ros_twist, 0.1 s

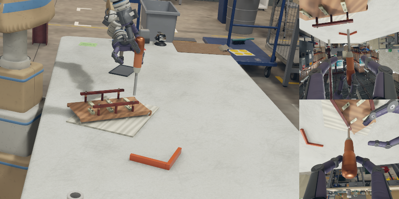R 575 -140 278, 44 8 -90, -14 99 2, 29, tips 0 -23 145, 0 23 145. L 533 -78 203, 54 -79 -31, 83 56 0, 60, tips 0 39 146, 0 -38 147. Base. Camera 1030 -1779 739, -22 91 -36, 96 27 9

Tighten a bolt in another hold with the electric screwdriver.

right_twist: {linear: {x: 0.000, y: 0.000, z: 0.000}, angular: {x: 0.00, y: 0.00, z: 0.00}}
right_gripper: {position: 0.014}
right_thumb: {thumb_x: 0.000, thumb_y: 0.000, thumb_z: 0.000}
right_index: {index_x: 0.000, index_y: 0.000, index_z: 0.000}
left_twist: {linear: {x: 0.000, y: 0.000, z: 0.000}, angular: {x: 0.00, y: 0.00, z: 0.00}}
left_gripper: {position: 0.060}
left_thumb: {thumb_x: 0.000, thumb_y: 0.000, thumb_z: 0.000}
left_index: {index_x: 0.000, index_y: 0.000, index_z: 0.000}
cmd_vel: {linear: {x: 0.000, y: 0.000}, angular: {z: 0.00}}
